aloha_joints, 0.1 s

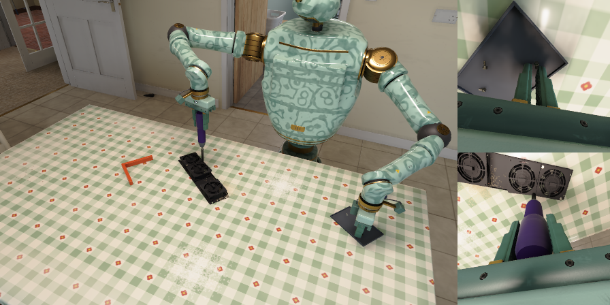R joints 124 70 -121 124 122 -95 92, 400 -325 207, 0 0 -100, -21 -98 0, 37. L joints 58 47 -66 86 93 -96 -29, 502 313 15, 0 0 -100, 100 -5 0, 8. Torso joints 305. Base. Camera 1306 205 821, -74 -34 -58, -42 91 1
[1.007, 0.829, -1.151, 1.503, 1.626, -1.682, -0.498, 0.07, 2.160, 1.219, -2.113, 2.156, 2.122, -1.663, 1.607, 0.34, 0.305, 0.000, 0.000, 0.000]

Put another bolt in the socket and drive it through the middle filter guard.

[1.006, 0.829, -1.151, 1.501, 1.624, -1.680, -0.501, 0.08, 2.158, 1.211, -2.110, 2.150, 2.124, -1.660, 1.608, 0.25, 0.305, 0.000, 0.000, 0.000]
